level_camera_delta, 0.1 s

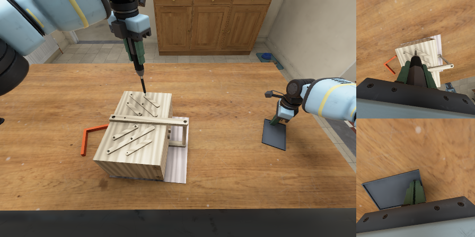R 457 569 430, 0 100 0, 44 0 90, 2. L -133 254 451, 0 100 -1, 86 0 -52, 29. Base. Camera 584, 0 78 62, 100 0 0

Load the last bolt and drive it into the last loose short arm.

R500500500500500500498 L500499500500500500471
